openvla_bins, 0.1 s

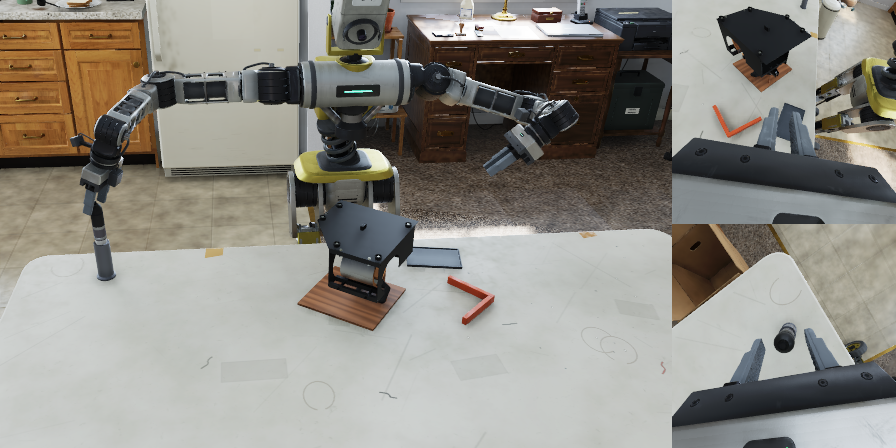R -585 -50 1725, -35 78 52, 22 -47 85, 56. L 383 -138 1757, -78 59 22, -13 -49 86, 17. Base. Camera 1037, 3 -87 -49

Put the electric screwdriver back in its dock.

130 122 124 128 128 128 130 128 128 128 128 128 128 40 128 128 128
